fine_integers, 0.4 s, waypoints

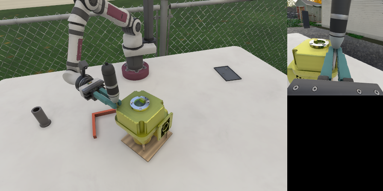R 479 -143 208, 79 61 -4, 61 -79 1, 9. Camera 866 -125 561, -74 15 -65, 22 97 -4
47878,-14253,20768,-18882,-6466,-18128,945

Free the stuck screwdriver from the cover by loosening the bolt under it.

46854,-14022,20598,-18844,-6674,-18030,47
